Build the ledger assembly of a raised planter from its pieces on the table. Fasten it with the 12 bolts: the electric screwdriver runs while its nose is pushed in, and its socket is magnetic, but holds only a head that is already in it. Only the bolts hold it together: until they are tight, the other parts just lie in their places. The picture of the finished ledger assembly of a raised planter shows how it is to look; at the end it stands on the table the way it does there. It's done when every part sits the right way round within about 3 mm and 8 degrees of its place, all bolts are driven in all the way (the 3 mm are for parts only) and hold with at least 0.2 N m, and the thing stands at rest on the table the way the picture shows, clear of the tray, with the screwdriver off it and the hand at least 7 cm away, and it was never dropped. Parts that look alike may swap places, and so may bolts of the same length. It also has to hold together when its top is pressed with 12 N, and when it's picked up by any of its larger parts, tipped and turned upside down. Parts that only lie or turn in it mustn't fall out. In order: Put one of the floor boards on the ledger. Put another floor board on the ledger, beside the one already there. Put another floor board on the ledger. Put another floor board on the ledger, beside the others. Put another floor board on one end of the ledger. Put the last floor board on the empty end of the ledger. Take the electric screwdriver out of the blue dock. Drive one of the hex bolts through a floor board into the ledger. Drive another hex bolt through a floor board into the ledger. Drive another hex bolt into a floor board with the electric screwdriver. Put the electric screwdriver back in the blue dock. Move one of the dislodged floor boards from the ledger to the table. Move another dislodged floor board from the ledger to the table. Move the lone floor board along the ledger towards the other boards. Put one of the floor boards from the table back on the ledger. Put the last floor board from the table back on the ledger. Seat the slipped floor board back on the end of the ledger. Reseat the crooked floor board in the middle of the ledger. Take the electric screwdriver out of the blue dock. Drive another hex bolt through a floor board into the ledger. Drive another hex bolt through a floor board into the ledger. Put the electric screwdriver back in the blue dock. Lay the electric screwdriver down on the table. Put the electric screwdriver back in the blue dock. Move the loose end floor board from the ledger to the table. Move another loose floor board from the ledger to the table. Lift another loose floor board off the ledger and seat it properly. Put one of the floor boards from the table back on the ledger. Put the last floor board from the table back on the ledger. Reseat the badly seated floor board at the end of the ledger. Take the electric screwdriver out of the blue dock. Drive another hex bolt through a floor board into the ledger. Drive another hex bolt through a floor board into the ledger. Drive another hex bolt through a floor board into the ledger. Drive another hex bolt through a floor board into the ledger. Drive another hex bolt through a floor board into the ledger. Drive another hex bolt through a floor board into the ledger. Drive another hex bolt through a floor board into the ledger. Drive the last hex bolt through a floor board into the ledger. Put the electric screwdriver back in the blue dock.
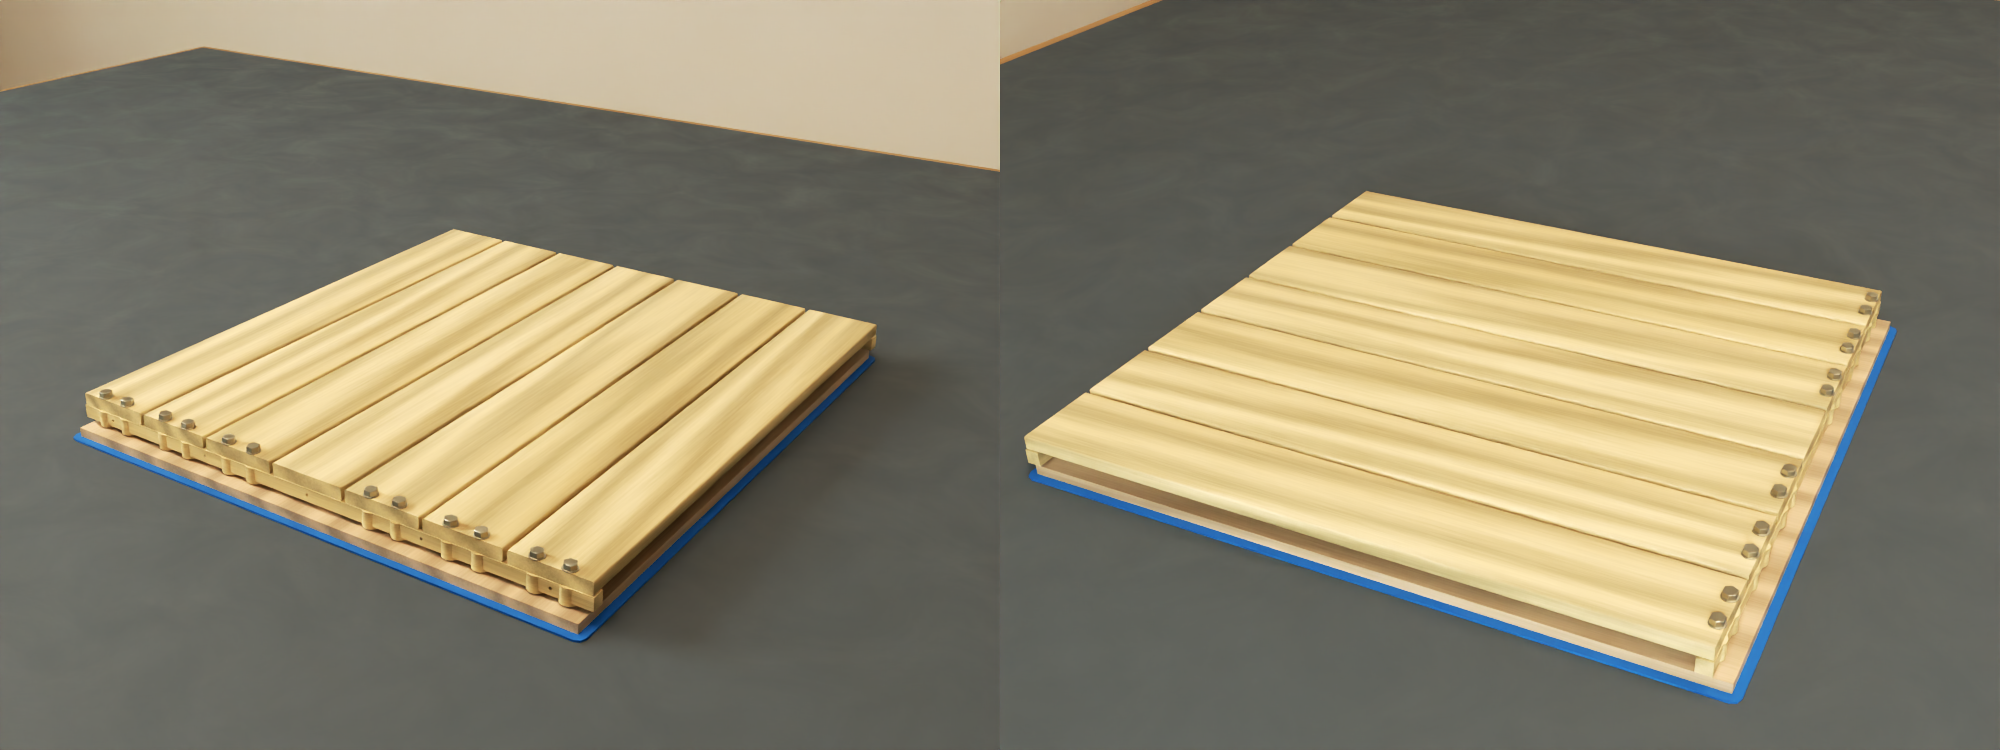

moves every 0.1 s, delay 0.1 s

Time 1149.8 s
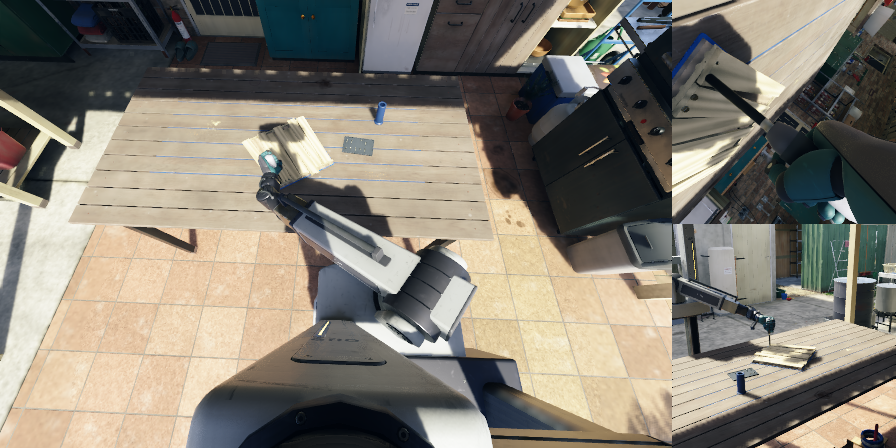C568 R444682400549514586413516547000t536565602i519531574m506529575r492526570l480527569e462657331

hold
hold
hold
hold
hold
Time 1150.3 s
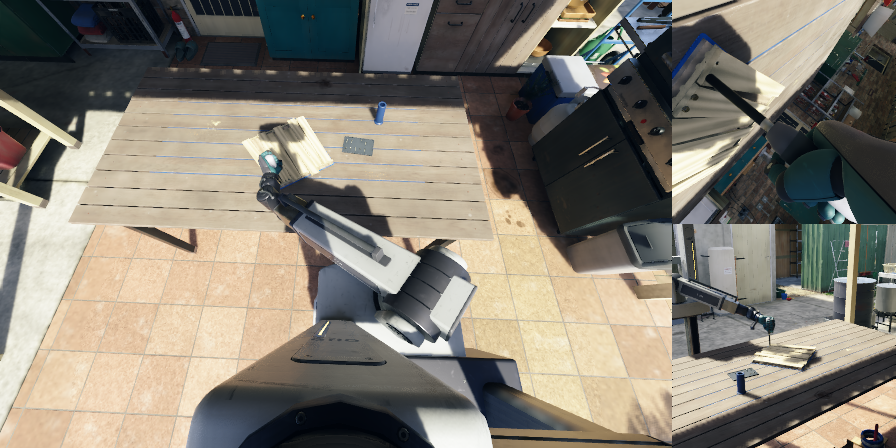C568 R444682400549514586413516546000t536565603i519531574m505529575r492526570l480527569e462657331

Rt498504497i502499492m501500495
Rl502500483
hold
Rt498504497
Rl503500483
